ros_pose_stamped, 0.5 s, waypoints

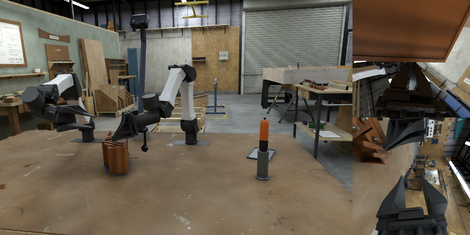R 499 -26 221, 3 97 -26, -13 26 96, 40. L 443 40 136, 56 -81 -15, 82 57 0, 6. Camera 1331 450 419, -96 -17 -21, -17 99 -3
right_pose: {position: {x: 0.4989, y: -0.0256, z: 0.2207}, orientation: {x: -0.042, y: 0.792, z: 0.607, w: 0.050}}
right_gripper: {position: 0.0402}
left_pose: {position: {x: 0.4429, y: 0.0404, z: 0.1361}, orientation: {x: 0.355, y: 0.672, z: -0.302, w: 0.576}}
left_gripper: {position: 0.0059}

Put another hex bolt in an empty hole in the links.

right_pose: {position: {x: 0.4989, y: -0.0256, z: 0.2208}, orientation: {x: -0.042, y: 0.795, z: 0.604, w: 0.048}}
left_pose: {position: {x: 0.4424, y: 0.0397, z: 0.1331}, orientation: {x: 0.355, y: 0.672, z: -0.302, w: 0.576}}
left_gripper: {position: 0.0000}
